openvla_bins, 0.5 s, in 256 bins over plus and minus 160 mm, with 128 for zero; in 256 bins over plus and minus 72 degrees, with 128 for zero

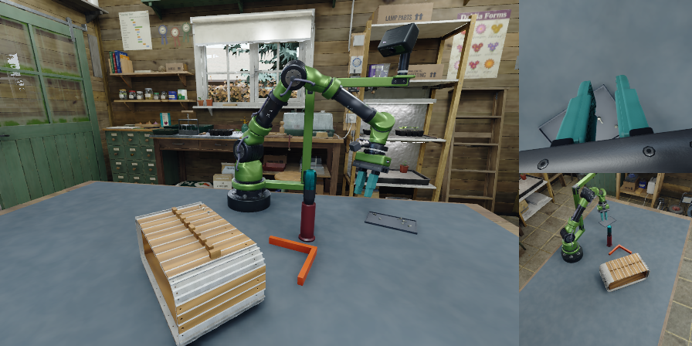R 332 60 765, -22 97 11, -56 -22 80, 24. Camera 366, 0 -97 -26

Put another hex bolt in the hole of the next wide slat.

174 172 147 132 101 116 65
